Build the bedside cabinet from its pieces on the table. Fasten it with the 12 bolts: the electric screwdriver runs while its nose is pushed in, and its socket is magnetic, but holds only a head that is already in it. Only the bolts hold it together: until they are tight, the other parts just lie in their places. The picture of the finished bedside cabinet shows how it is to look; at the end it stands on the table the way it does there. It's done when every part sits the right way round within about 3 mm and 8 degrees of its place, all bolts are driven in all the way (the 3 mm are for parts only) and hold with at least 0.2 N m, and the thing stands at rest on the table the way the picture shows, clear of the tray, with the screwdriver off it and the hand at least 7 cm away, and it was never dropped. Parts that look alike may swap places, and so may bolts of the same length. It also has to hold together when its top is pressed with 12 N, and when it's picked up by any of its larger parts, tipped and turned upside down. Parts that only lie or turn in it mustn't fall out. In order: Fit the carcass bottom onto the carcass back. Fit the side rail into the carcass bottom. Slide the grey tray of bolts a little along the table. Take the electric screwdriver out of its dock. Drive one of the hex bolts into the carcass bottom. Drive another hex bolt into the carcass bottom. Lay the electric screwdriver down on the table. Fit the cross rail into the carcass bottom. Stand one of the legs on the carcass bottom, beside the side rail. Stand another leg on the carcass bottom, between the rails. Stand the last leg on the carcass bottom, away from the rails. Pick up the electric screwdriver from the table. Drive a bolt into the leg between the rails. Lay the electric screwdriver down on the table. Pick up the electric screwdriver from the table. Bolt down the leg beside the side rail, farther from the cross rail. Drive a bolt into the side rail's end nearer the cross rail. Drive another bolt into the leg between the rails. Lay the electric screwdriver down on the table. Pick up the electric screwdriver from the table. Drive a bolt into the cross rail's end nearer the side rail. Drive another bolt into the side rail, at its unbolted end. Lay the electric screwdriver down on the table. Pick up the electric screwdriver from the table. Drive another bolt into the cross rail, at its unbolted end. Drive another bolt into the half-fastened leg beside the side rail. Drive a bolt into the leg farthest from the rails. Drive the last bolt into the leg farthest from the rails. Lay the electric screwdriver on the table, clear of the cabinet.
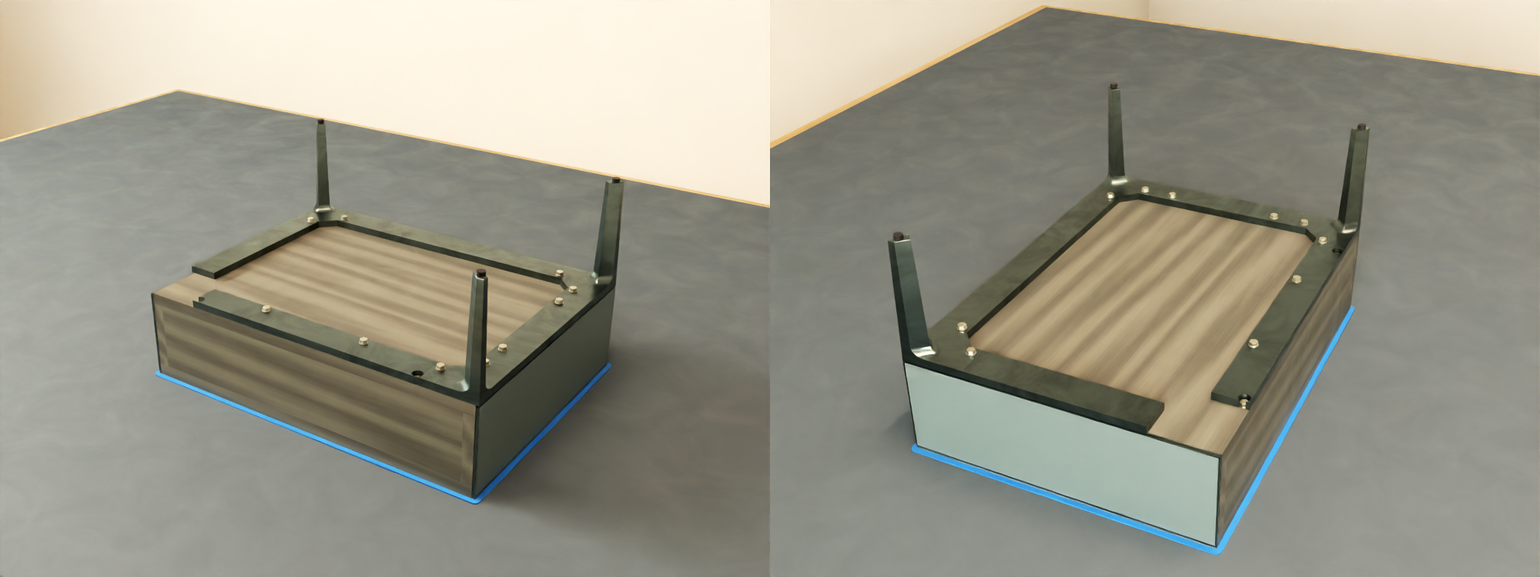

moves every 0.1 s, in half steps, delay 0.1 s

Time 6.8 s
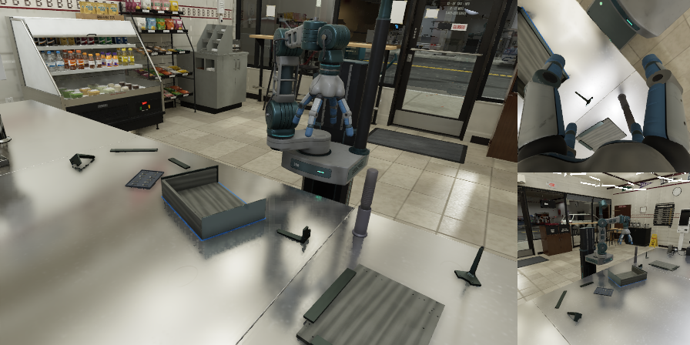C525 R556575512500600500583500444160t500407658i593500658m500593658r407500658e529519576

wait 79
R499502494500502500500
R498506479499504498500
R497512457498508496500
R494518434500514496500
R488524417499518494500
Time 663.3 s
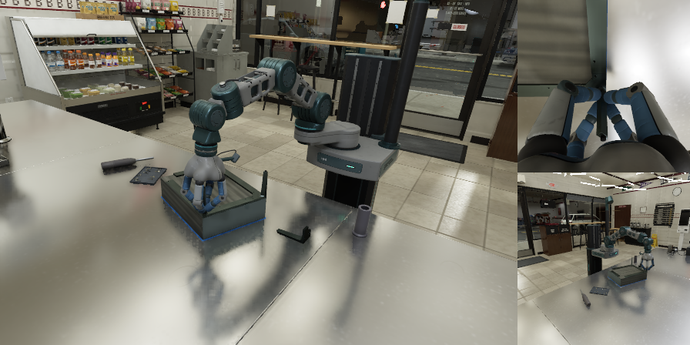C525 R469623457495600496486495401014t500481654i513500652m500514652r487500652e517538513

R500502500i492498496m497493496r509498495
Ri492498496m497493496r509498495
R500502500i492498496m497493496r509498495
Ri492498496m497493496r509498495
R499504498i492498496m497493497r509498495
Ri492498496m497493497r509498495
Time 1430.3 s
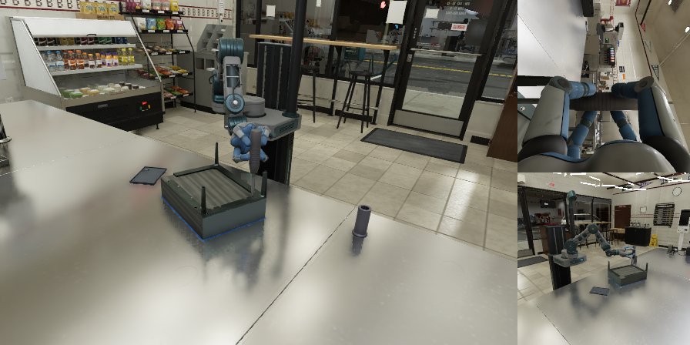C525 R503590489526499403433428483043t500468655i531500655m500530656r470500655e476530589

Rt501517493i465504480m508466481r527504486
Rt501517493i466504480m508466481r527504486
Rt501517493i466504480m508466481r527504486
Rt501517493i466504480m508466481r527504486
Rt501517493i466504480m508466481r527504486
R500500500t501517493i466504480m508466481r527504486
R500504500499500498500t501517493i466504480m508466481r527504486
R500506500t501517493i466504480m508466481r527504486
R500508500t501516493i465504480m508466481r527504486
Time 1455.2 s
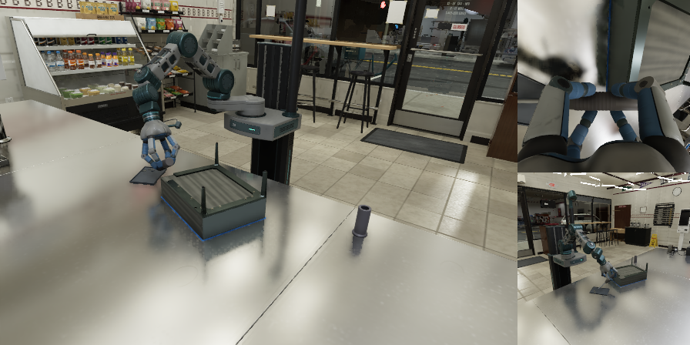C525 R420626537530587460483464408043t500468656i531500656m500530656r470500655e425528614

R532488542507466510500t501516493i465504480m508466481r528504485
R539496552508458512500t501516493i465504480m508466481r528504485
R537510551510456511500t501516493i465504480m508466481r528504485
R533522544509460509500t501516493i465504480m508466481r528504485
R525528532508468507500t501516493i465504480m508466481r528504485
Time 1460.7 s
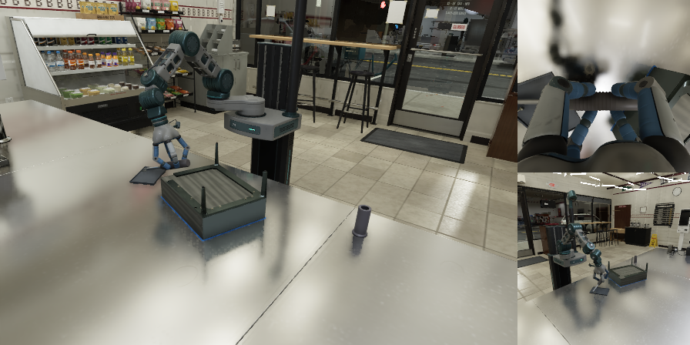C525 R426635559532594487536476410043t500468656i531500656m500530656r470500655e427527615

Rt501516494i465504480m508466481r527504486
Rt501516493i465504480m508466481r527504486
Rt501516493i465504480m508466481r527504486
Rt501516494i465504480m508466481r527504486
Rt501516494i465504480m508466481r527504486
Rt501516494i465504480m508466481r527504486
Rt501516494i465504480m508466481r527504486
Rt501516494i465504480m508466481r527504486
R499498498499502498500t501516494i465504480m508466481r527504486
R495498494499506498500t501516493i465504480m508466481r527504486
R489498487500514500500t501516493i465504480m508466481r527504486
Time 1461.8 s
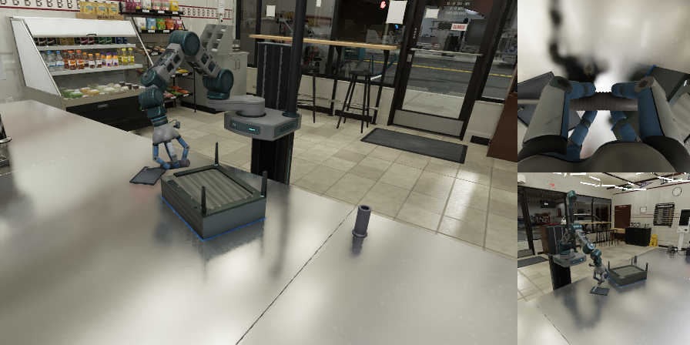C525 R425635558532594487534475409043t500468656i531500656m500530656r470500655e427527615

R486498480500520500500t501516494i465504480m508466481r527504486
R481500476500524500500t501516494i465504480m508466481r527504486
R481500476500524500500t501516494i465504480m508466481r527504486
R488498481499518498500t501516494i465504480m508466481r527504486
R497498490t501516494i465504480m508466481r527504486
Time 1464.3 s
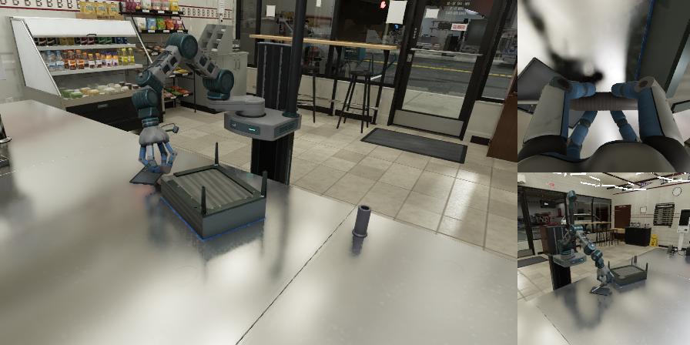C525 R412635545520594473483476404043t500469655i531500656m500530656r470500655e425530612

R463500476497538499500t501516494i465504480m508466481r527504486
R484498486t501516494i465504480m508466481r527504486
R509496504497494499500t501516494i465504480m508466481r527504486
R528494515497474499500t501516494i465504480m508466481r527505486
R531494522497468499500t501516494i465504480m508466481r527505486
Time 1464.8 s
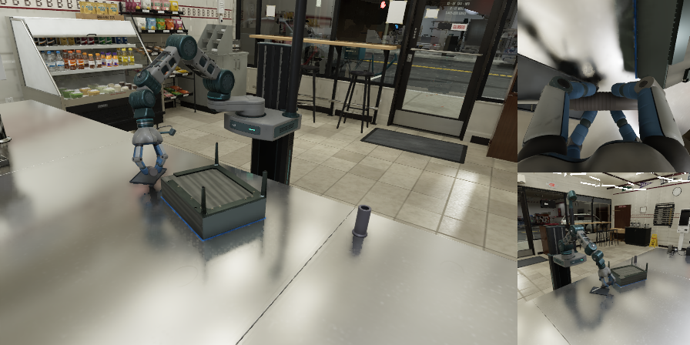C525 R409635542516594470470475408043t500468656i531500656m500530656r470500655e425530612

R523496515497476499500t501516493i465504480m508466481r527505486
R511498508t501516493i465504480m508466481r527505486
R504500503499498498500t501516493i465504480m508466481r527505486
Rt501516494i465504480m508466481r527505486
Rt501516494i465504480m508466481r527505486
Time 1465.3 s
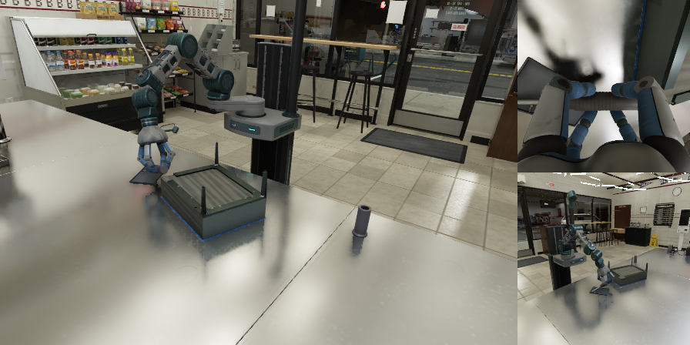C525 R413634545521593471482474405043t500469655i531500656m500530656r470500655e425529613

Rt501516494i465504480m508466481r527505486
Rt501516494i465504480m508466481r527505486
R500498500t501516494i465504480m508466481r527505486
Rt501516494i465504480m508466481r527505486
Rt501516494i465504480m508466481r527505486
Rt501516494i465504480m508466481r527505486
Rt501516494i465504480m508466481r527505486
Rt501516494i465504480m508466481r527505486
Rt501516494i465504480m508466481r527505486
Rt501516494i465504480m508466481r527505486
R497498504t501516493i465504480m508466481r527505486
R496498504t501516493i465504480m508466481r527505486
Rt501516494i465504480m508466481r527505486
R499498503t501516494i465504480m508466481r527505486
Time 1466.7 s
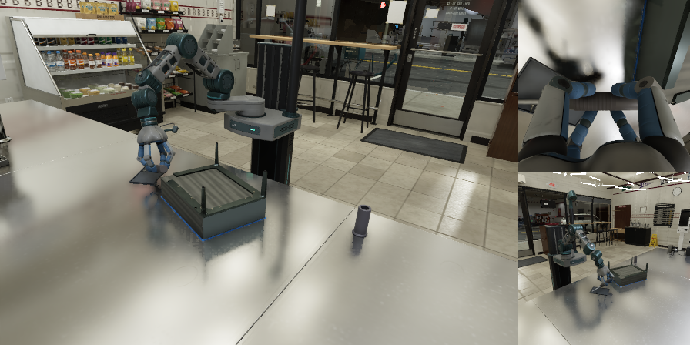C525 R412634546521593471482474405043t500468655i531500656m500530656r470500655e425529613

Rt501516494i465504480m508466481r527505486
Rt501516494i465504480m508466481r527505486
R500498500t501516494i465504480m508466481r527505486
Rt501516494i465504480m508466481r527505486
Rt501516493i465504480m508466481r527505486
Rt501516493i465504480m508466481r527505486
Rt501516494i465504480m508466481r527505486
Rt501516494i465504480m508466481r527505486
Rt501516494i465504480m508466481r527505486
Rt501516494i465504480m508466481r527505486
Rt501516494i465504480m508466481r527505487
Rt501516494i465504480m508466481r527505487
R499498503t501516493i465504480m508466481r527505486
R500498504499498498500t501516493i465504480m508466481r527505486
Rt501516494i465504480m508466481r527505486
Rt501516494i465504480m508466481r527505486
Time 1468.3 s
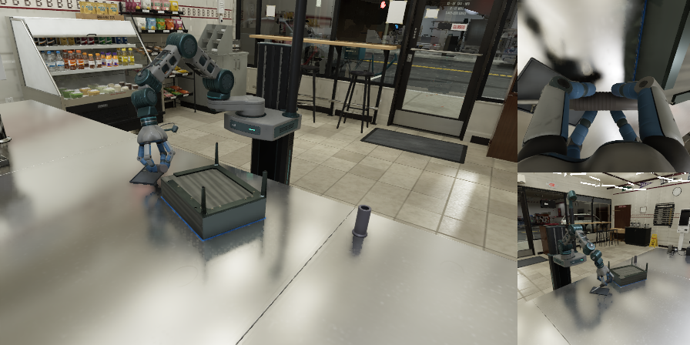C525 R412634546522593471483474405043t500468655i531500656m500530656r470500655e425529614

Rt501516494i465504480m508466481r527505486
Rt501516494i465504480m508466481r527505486
Rt501516494i465504480m508466481r527505486
Rt501516494i465504480m508466481r527505486
Rt501516494i465504480m508466481r527505486
Rt501516494i465504480m508466481r527505486
Rt501516494i465504480m508466481r527505487
Rt501516494i465504480m508466481r527505487
Rt501516494i465504480m508466481r527505486
Rt501516494i465504480m508466481r527505486
Rt501516494i465504480m508466481r527505486
Rt501516494i465504480m508466481r527505487
Rt501516494i465504480m508466481r527505487
R499500503501498497500t501516494i465504480m508466481r527505486
R500500504505494493500t501516494i465504480m508466481r527505486
R502500504508492489500t501516494i465504480m508466481r527505487
R500500504508492489500t501516494i465504480m508466481r527505487
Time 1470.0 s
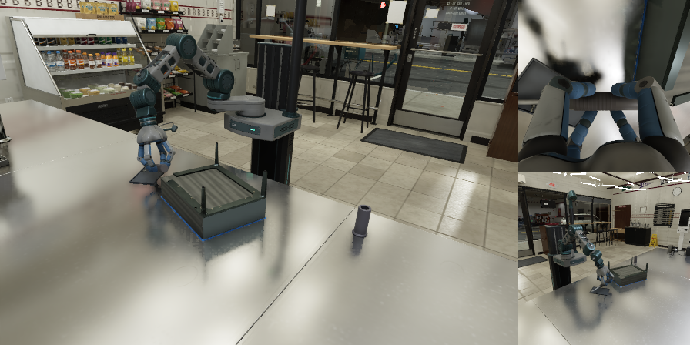C525 R413634546524593473485476404043t500468656i531500656m500530656r470500655e424530613

R502500504509490487500t501516494i465504480m508466481r527505487
R502500504509490487500t501516494i465504480m508466481r527505487
R502500504504494494500t501516494i465504480m508466481r527505486
R503498505496500504500t501516494i465504480m508466481r527505487
R506496508488502512500t501516494i465504480m508466481r527505487
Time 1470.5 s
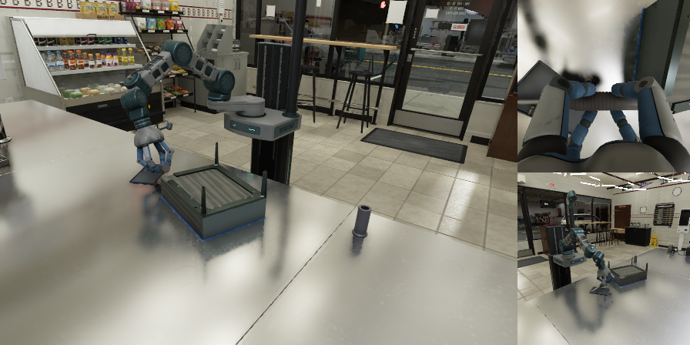C525 R414634547534592482490484402043t500468656i531500656m500530656r470500655e420536609

R506498508487504513500t501516494i465504480m508466481r527505487
R504498507487506513500t501516494i465504480m508466481r527505487
R500496504487506515500t501516494i465504480m508466481r527505486
R500496504487508515500t501516494i465504480m508466481r527505486
R500498504486508516500t501516494i465504480m508466481r527505487
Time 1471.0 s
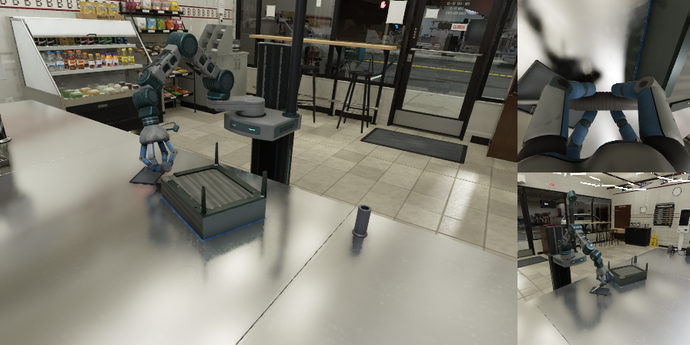C525 R414634548522593471490473404043t500468656i531500656m500530656r470500655e426527615

R501498506486508516500t501516494i465504480m508466481r527505487
R501498506487508515500t501516494i465504480m508466481r527505487
R500500504487508513500t501516493i465504480m508466481r527505486
R500500504487508513500t501516493i465504480m508466481r527505486
R501500506487508515500t501516494i465504480m508466481r527505487
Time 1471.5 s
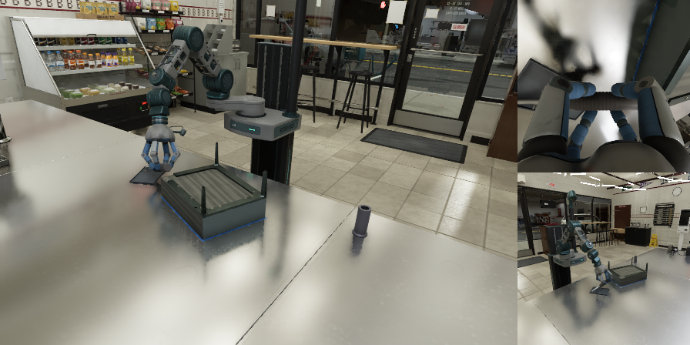C525 R415634548506591459488460409043t500468656i531500656m500530656r470500655e431522619

R500500504487508515500t501516494i465504480m508466481r527505486
R500500504487508515500t501516494i465504480m508466481r527505486
R500500504487508515500t501516494i465504480m508466481r527505486
R503500505487508515500t501516494i465504480m508466481r527505487
R503500505486508516500t501516494i465504480m508466481r527505487e519502502
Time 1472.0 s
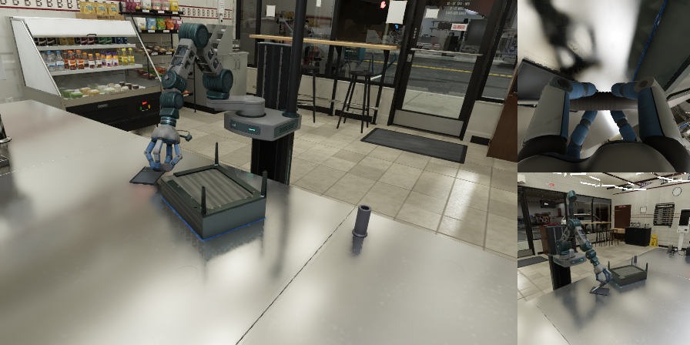C525 R415634548491585449489448415043t500469656i531500656m500530656r470500655e436519620

R502500504485508514500t501516494i465504480m508466481r527505486
R501500506487508513500t501516493i465504480m508466481r527505486
R500504504487508515500t501516493i465504480m508466481r527505486
R500504504487508515500t501516494i465504480m508466481r527505486
R501502506487510515500t501516494i465504480m508466481r527505486
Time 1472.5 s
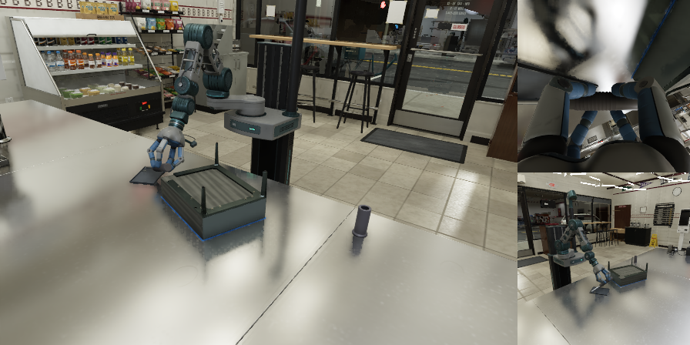C525 R415634548474575439492436424043t500469656i531500656m500530656r470500655e443520617

R500500504487510515500t501516494i465504480m508466481r527505486
Rt501516494i465504480m508466481r527505486
R497500504503498496500t501516493i465504480m508466481r527505486
R495498503509494487500t501516493i465504480m508466481r527505486
R495498503513494485500t501516493i465504480m508466481r527505486
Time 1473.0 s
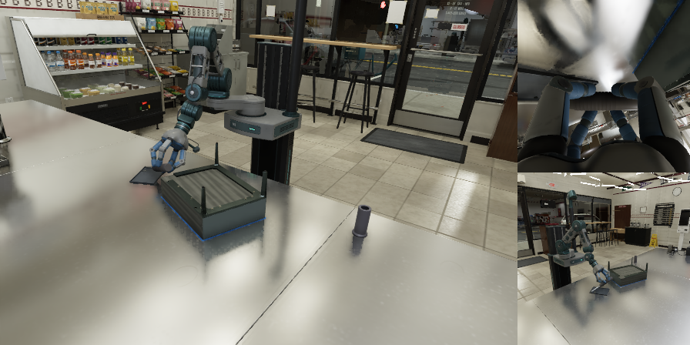C525 R415634548469571437493432427043t500469656i531500656m500530656r470500655e444521615

R496498502514494484500t501516494i465504480m508466481r527505486
R496498502514492484500t501516494i465504480m508466481r527505486
R495496503513492482500t501516494i465504480m508466481r527505486
R495496503513492482500t501516494i465504480m508466481r527505486
R495496503514492484500t501516493i465504480m508466481r527505486
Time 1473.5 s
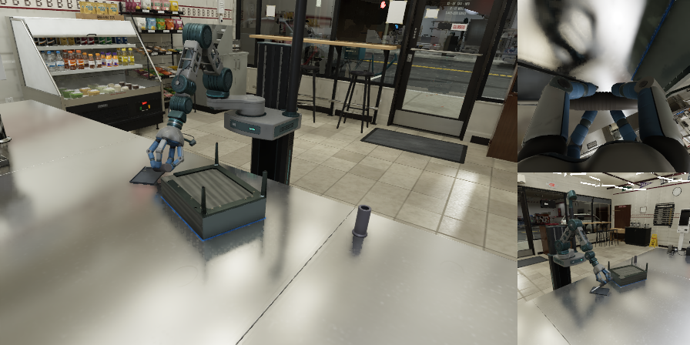C525 R415634548484582445490443419043t500469656i531500656m500530656r470500655e438519620

R496498502514492484500t501516493i465504480m508466481r527505486
R496498500513494482500t501516493i465504480m508466481r527505486
R496498500512494483500t501516494i465504480m508466481r527505486
R497496499510494488500t501516494i465504480m508466481r527505486
R499494498505498493500t501516494i465504480m508466481r527505486
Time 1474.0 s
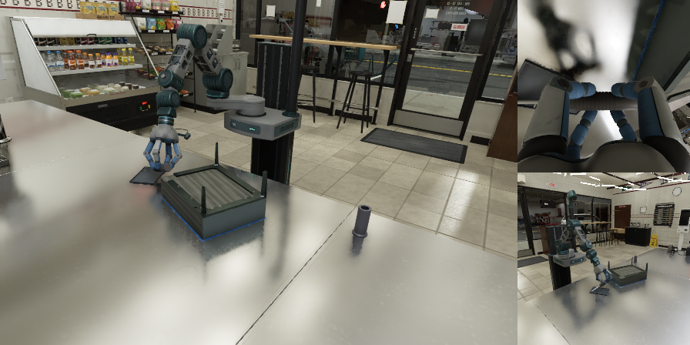C525 R415634548500589454488454412043t500469656i531500656m500530656r470500655e433521620

R504492496t501516493i465504480m508466481r527505486
R511488495500500500500t501516493i465504480m508466481r527505486
R517484494501500502500t501516493i465504480m508466481r527505486
R521482494504500503500t501516493i465504480m508466481r527505486
R523482493504500503500t501516493i465504480m508466481r527505486
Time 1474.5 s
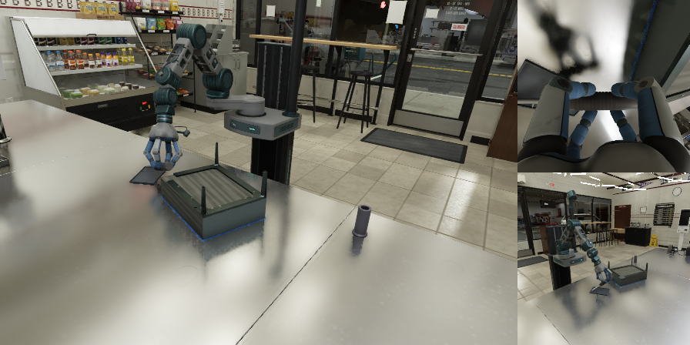C525 R417632547501590456488457411043t500468656i531500656m500530656r470500655e435519620

R521486489504500503500t501516494i465504480m508466481r527505486
R518492491t501516494i465504480m508466481r527505486
R513494496502500504500t501516493i465504480m508466481r527505486
R509496500t501516493i465504480m508467481r527505486
Rt501516493i465504480m508467481r527505486
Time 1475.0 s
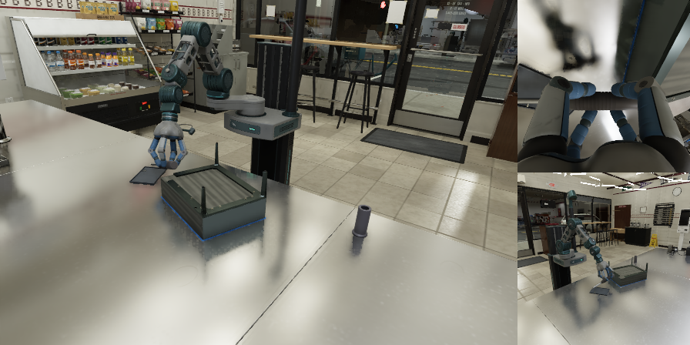C525 R422629545499591458489458410043t500468656i531500656m500530656r470500655e439517619

Rt501516493i465504480m508466481r527505486
R500498500t501516493i465504479m508467481r527505486
Rt501516493i465504479m508467481r527505486
Rt501516493i465504479m508467481r527505486
Rt501516493i465504480m508467481r527505486
Rt501516493i465504480m508467481r527505486
Rt501516493i465504480m508467481r527505486
Rt501516493i465504480m508467481r527505486
Rt501516493i465504480m508467481r527505486
Rt501516493i465504480m508467481r527505486
Rt501516493i465504480m508467481r527505486
Rt501516493i465504480m508467481r527505486
R500498500502498499500t501516493i465504480m508467481r527505486
R498498501504498496500t501516493i465504480m508467481r527505486
R498498501507498492500t501516493i465504480m508467481r527505486
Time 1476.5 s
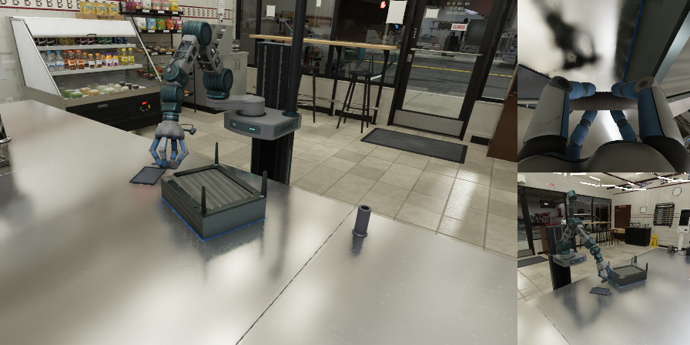C525 R422629545499591459489459409043t500468656i531500656m500530656r470500655e439517619

R497498499512496488500t501516493i465504480m508467481r527505486
R497496499514494484500t501516493i465504480m508467481r527505486
R496496497517494480500t501516493i465504480m508467481r527505486
R495496498515494481500t501516493i465504480m508467481r527505486
R496498500511496486500t501516493i465504480m508467481r527505486
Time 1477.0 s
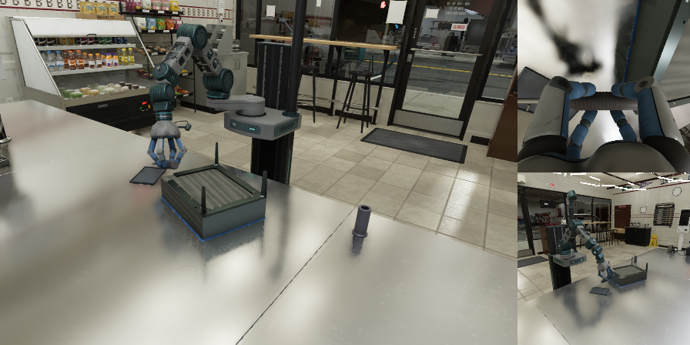C525 R422629545513594469488471405043t500468656i531500656m500530656r470500655e434521616

R498498501507496492500t501516493i465504480m508467481r527505486
R500496500503498496500t501516493i465504480m508467481r527505486
R500498500t501516493i465504480m508467481r527505486
Rt501516493i465504480m508467481r527505486
Rt501516493i465504480m508467481r527505486
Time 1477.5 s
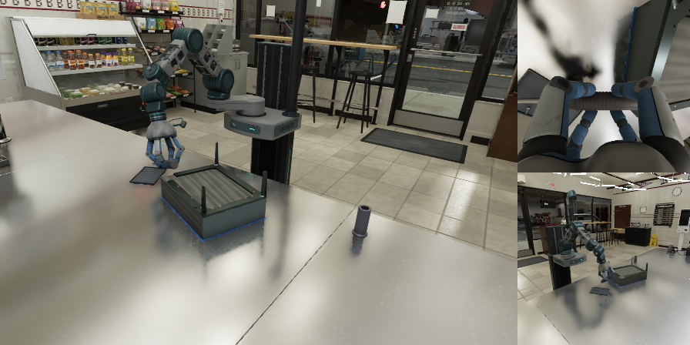C525 R422629545521595475488477403043t500469656i531500656m500530656r470500655e431524613

Rt501516493i465504480m508467481r527505486
Rt501516493i465504480m508467481r527505486
Rt501516493i465504480m508467481r527505486
Rt501516493i465504480m508467481r527505486
Rt501516493i465504480m508467481r527505486
Rt501516493i465504480m508467481r527505486
Rt501516493i465504480m508467481r527505486
Rt501516493i465504480m508467481r527505486
Rt501516493i465504480m508467481r527505486
Rt501516493i465504480m508467481r527505486
Rt501516493i465504480m508467481r527505486
Rt501516493i465504480m508467481r527505486
Rt501516493i465504480m508467481r527505486
Rt501516493i465505480m508467481r527505486
Rt501516493i465505480m508467481r527505486
Rt501516493i465505480m508467481r527505486
Rt501516493i465505480m508467481r527505486
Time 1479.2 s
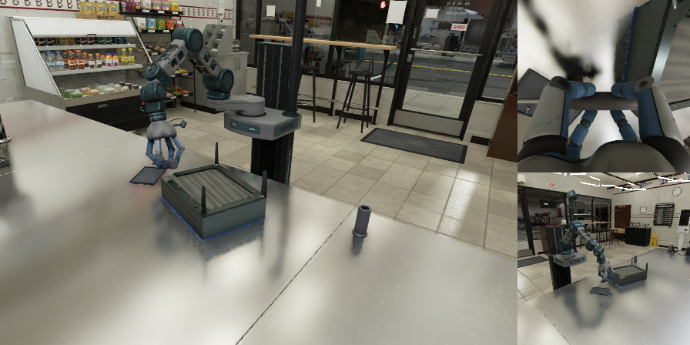C525 R422629545520595475488477403043t500469656i531500656m500530656r470500655e431524613

Rt501516493i465505480m508467481r527505486
Rt501516493i465505480m508467481r527505486
Rt501516493i465505480m508467481r527505486
Rt501516493i465505480m508467481r527505486
Rt501516493i465505480m508467481r527505486
Rt501516493i465505480m508467481r527505486
Rt501516493i465505480m508467481r527505486
Rt501516493i465505480m508467481r527505486
Rt501516493i465505480m508467481r527505486
R505494497t501516493i465505480m508467481r527505486
R510490493500498500500t501516493i465505480m508467481r527505486
R520480486500496500500t501516493i465505480m508467481r527505486
R527472478500494500500t501516494i465505480m508467482r527505486
R540464469501490502500t501516494i465505480m508467482r527505486
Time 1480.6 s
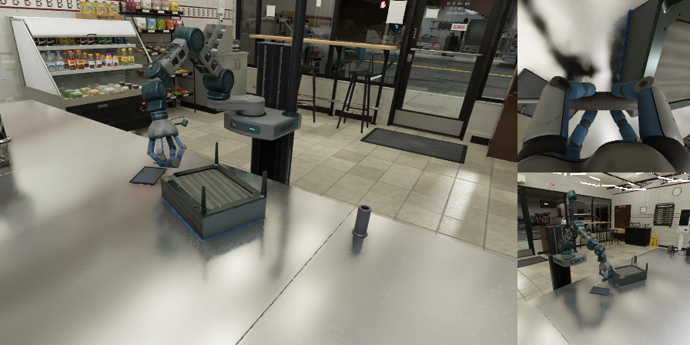C525 R425625542521594475491477403043t500469656i531500656m500530656r470500655e433522612

R552458461501488502500t501516493i465505480m508467481r527505486
R560454455500486500500t501516493i465505480m508467481r527505486
R562456454500486500500t501516493i465505480m508467481r527505486
R559458453500486500500t501516493i465505480m508467481r527505486
R559462453500486500500t501516493i465505480m508467481r527505486
